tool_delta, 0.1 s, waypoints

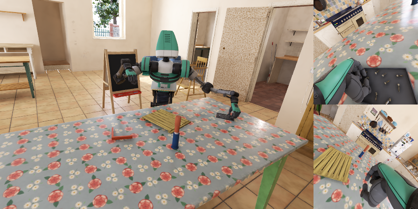R -157 415 1391, 13 97 -21, 50 -25 -83, 1, tips 18 35 106, 18 59 108, 6 44 74, -10 40 66, -21 39 59. L 683 661 1381, -22 98 -3, -15 0 99, 2, tips 18 -35 106, 18 -59 108, 6 -43 74, -10 -40 66, -21 -39 60. Base. Camera 1424, 2 38 92, 100 -6 0

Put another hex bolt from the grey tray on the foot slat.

R500500501500501498501t500499500i500500500m500500500r500500499l500500500 L499500503500500500500t500500499i500500500m499500500r500500500l500500500 B500500500
